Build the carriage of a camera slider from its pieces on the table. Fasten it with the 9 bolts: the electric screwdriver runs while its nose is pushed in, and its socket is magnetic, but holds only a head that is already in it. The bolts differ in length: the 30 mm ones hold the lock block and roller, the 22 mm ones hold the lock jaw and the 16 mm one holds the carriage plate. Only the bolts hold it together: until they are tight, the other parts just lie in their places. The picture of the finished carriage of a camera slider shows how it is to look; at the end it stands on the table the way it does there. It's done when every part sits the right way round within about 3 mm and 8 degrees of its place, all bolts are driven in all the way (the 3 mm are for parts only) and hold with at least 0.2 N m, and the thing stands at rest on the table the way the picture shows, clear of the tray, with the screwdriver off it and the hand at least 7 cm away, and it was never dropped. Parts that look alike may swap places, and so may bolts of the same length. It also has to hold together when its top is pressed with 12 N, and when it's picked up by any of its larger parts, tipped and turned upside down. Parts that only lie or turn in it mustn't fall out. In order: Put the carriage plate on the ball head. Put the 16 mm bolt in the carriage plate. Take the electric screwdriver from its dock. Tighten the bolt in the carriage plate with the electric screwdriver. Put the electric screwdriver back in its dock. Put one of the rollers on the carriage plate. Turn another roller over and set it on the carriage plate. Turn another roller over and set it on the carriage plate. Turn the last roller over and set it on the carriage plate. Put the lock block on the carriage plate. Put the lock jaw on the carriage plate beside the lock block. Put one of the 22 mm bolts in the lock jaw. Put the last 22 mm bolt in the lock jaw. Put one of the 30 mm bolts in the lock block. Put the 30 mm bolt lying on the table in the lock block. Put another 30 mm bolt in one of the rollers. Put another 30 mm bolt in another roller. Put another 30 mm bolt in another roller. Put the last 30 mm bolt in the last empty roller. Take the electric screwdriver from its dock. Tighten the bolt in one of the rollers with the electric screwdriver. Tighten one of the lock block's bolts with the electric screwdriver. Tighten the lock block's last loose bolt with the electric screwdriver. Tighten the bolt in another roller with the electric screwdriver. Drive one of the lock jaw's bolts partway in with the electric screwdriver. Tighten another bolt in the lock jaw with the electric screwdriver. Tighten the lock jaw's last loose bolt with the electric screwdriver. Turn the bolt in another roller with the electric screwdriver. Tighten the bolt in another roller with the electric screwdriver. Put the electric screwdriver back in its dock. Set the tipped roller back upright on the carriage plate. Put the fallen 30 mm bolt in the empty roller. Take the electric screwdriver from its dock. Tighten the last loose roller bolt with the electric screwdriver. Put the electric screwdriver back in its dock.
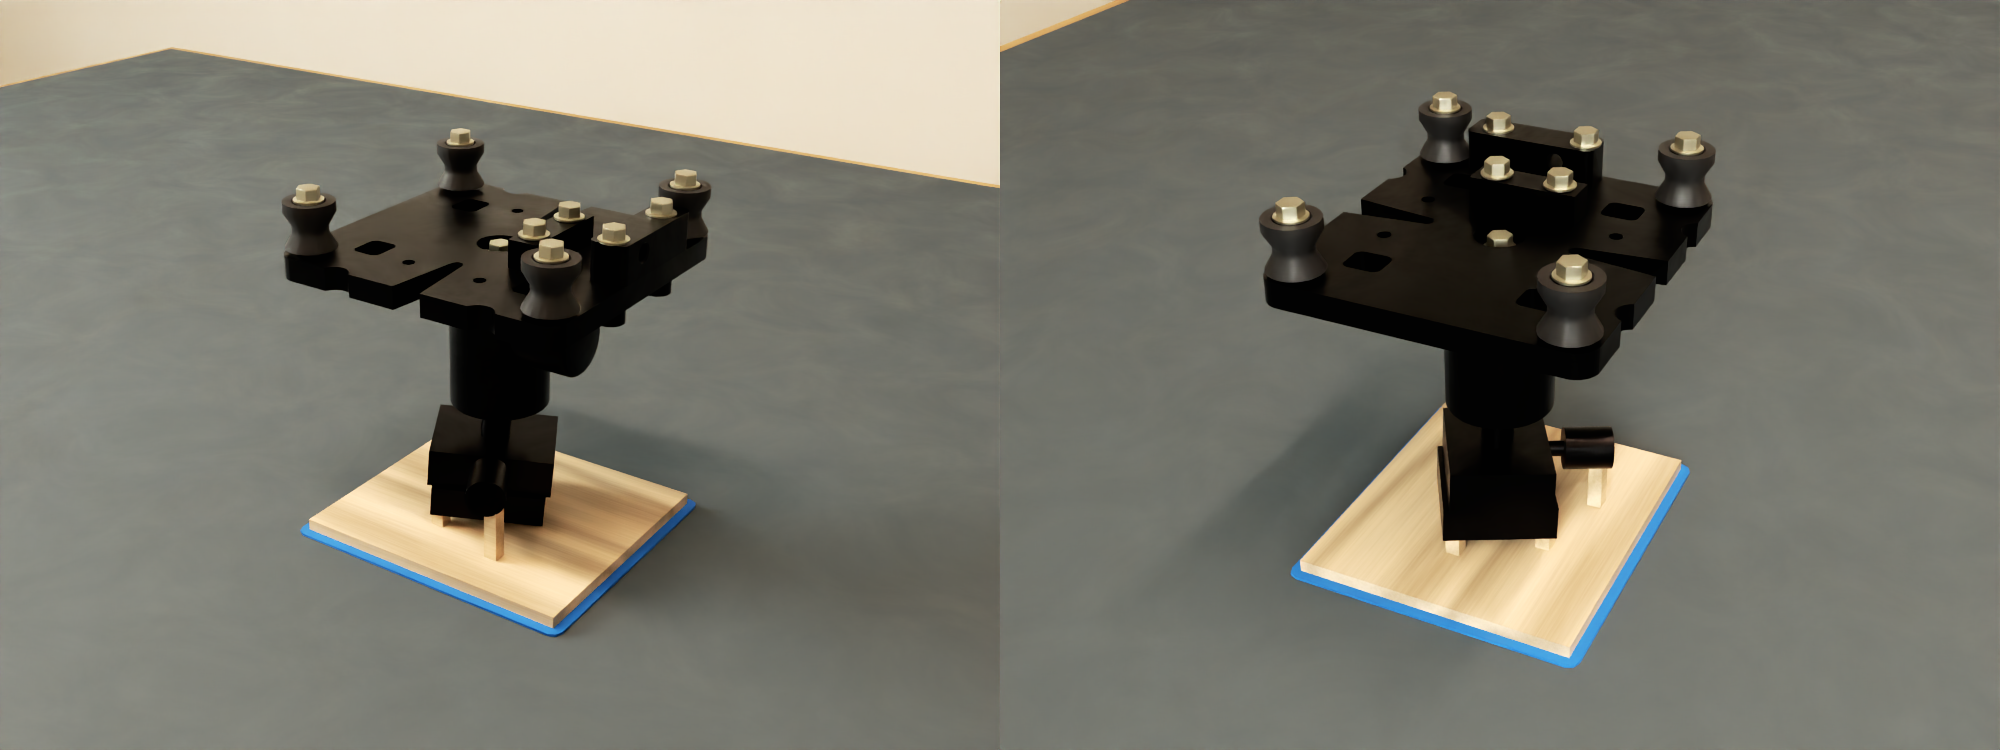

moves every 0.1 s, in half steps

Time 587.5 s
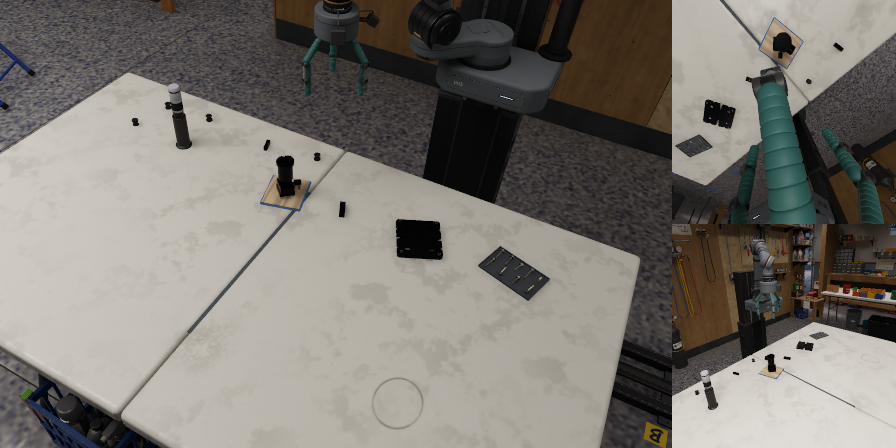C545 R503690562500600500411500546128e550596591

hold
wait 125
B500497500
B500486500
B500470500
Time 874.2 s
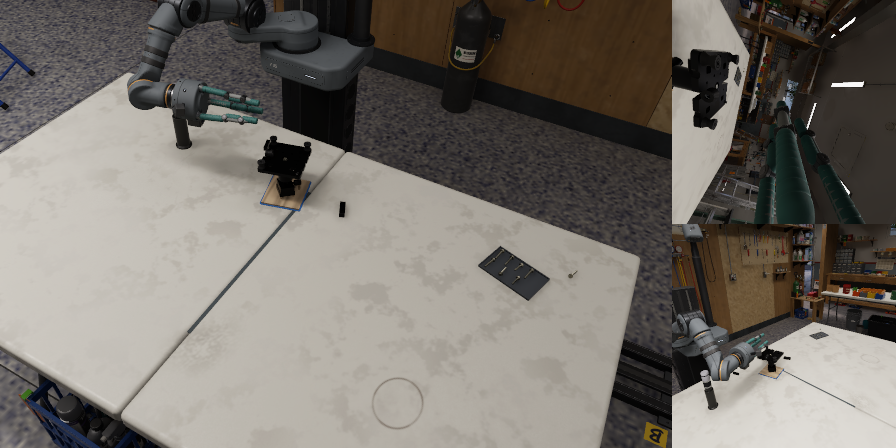C545 R454708559598501478520450584035e403668613

hold
hold
hold
B500504500
B500512500
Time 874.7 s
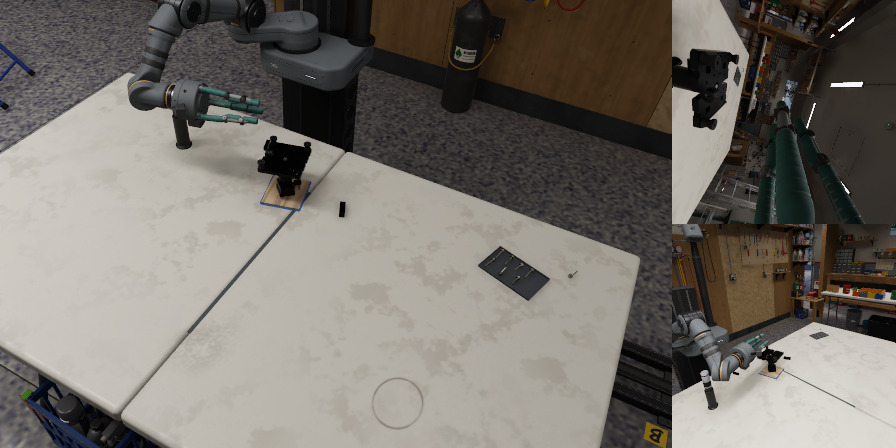C545 R455708558598501478519450584035e403669613

R503500499 B501522500
B501531500
B500539500
B500546500
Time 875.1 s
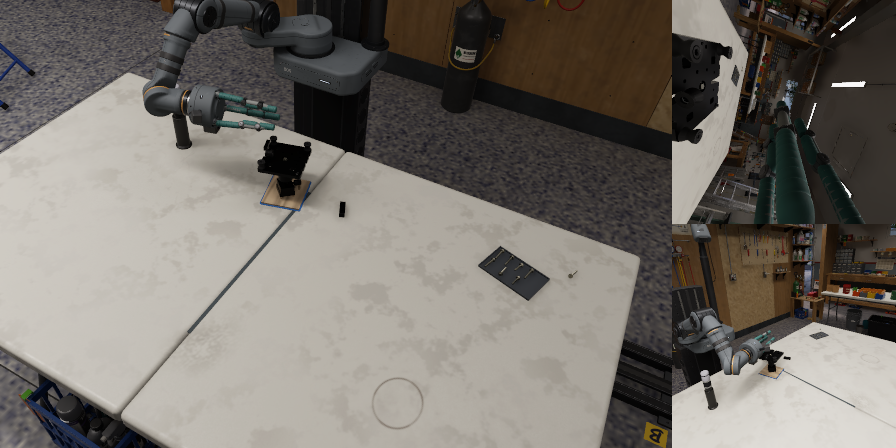C545 R467708552598501478519450584035e414668607

B501553500
B501559500
B501564500
B501567500
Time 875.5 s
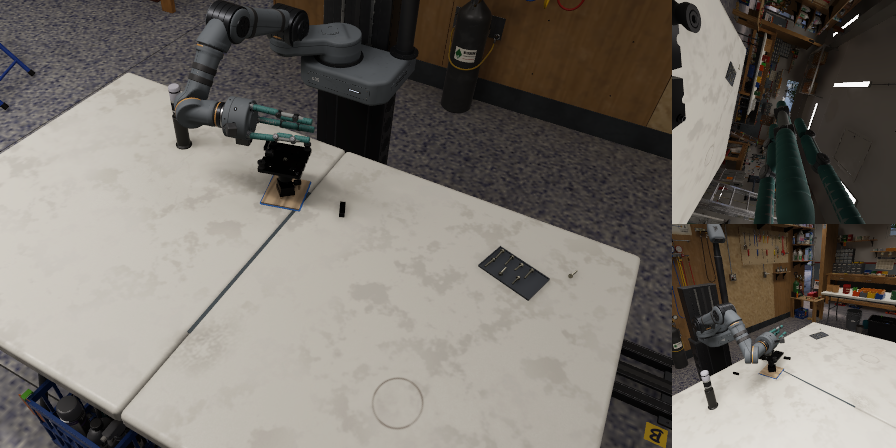C545 R490708539598501478519450584035e436668596

B501569500
B501570501
B501570501
B501568500
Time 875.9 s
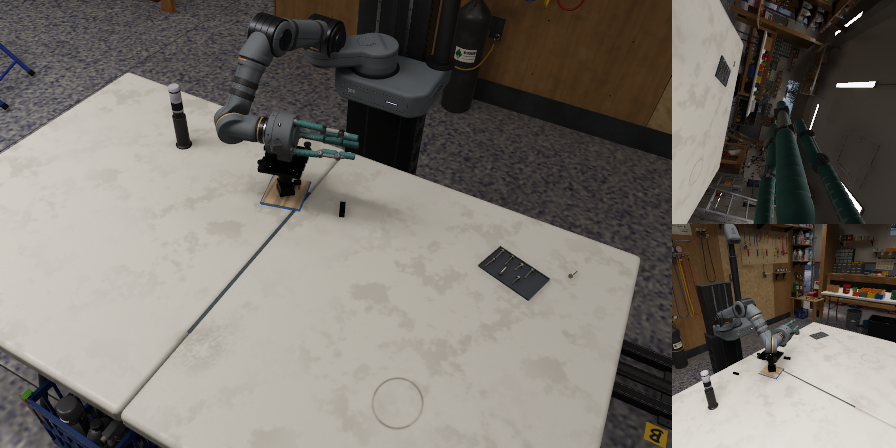C545 R518708525598501478519450584035e463668581

B501565500
B501561500
B501556500
B500550500
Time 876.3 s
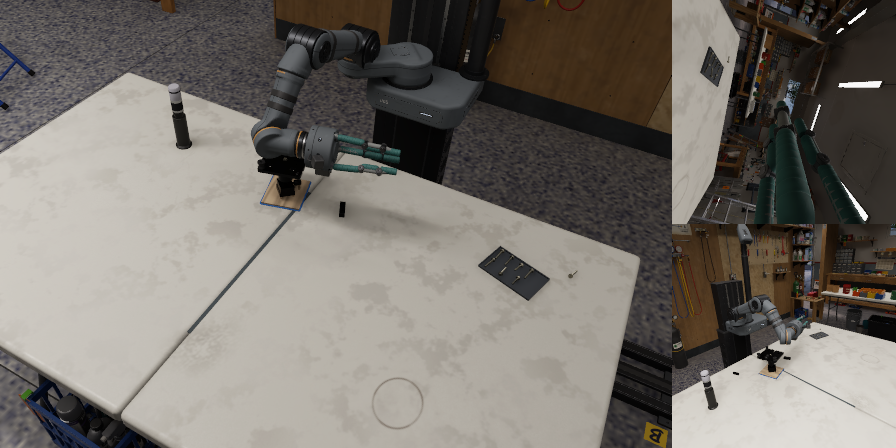C545 R540708513598501478519450584035e486668569

B500542500
B501534500
B501526500
B500517500
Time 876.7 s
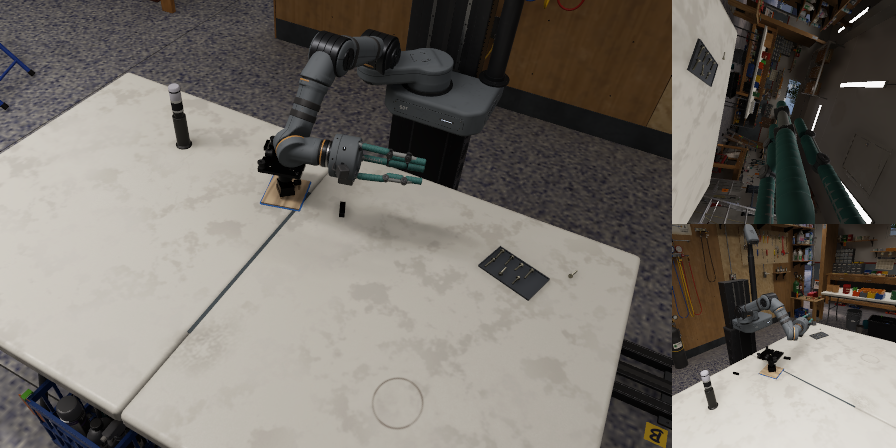C545 R552709506598501478519450584035e500668562

B500508500
hold
hold
hold
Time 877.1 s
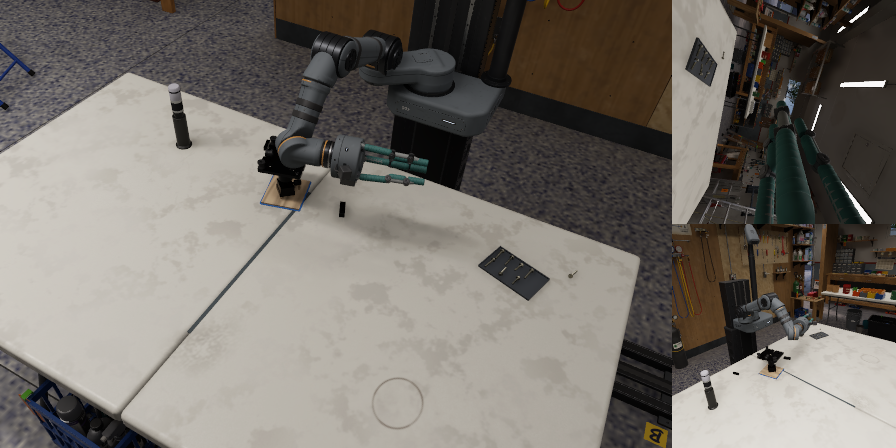C545 R553708506598501478519450584035e502668561

hold
hold
hold
hold
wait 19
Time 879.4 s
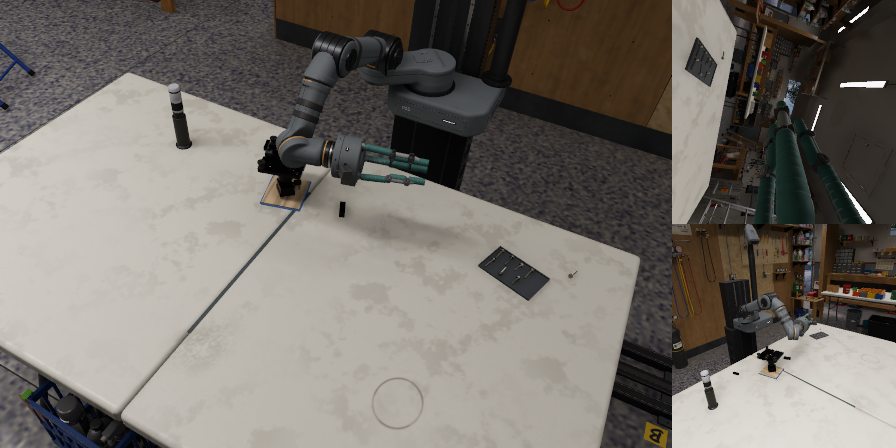C545 R553708506598501478519450584035e502668561

R490502505501500506500
R477502514503500511500
R455504526505500522500
R440506535507500530503
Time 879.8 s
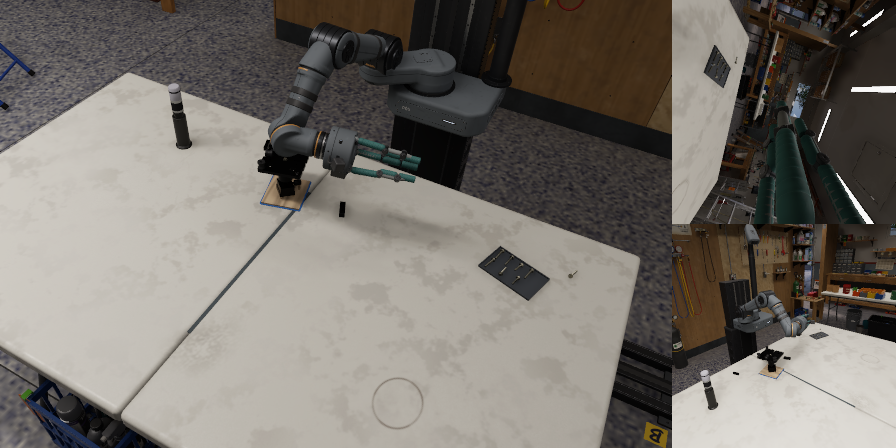C545 R546709510597513478525450583035e500665564

R426508543507500538500
R420510552509500541500
R415510553510500544496
R414510550510498544500
